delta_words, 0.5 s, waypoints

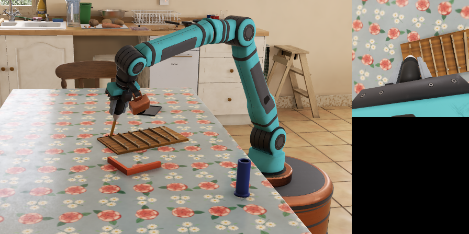R -198 497 1652, -24 90 37, 83 -1 56, 36. Base. Camera 1395, 1 30 95, 100 -3 0

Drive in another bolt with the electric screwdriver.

R up 19 near 3 tipnear 5 tipright 4 close 10 B500500500
